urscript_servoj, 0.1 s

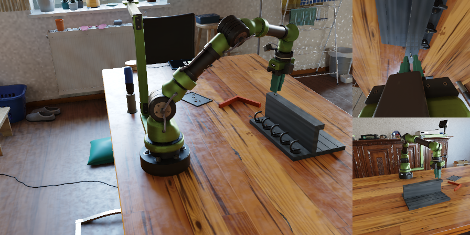R joints 9 43 41 73 -43 86 69, 476 166 911, -7 14 -99, -90 -43 0, 13. Camera -171 -1057 1447, 18 88 -44, 97 -22 -4
servoj([0.1500, 0.7455, 0.7149, 1.2807, -0.7572, 1.5066, 1.1962])
rq_move(220)

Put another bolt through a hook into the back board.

servoj([-0.0013, 0.6891, 0.6013, 1.3033, -0.9245, 1.5216, 1.3206])
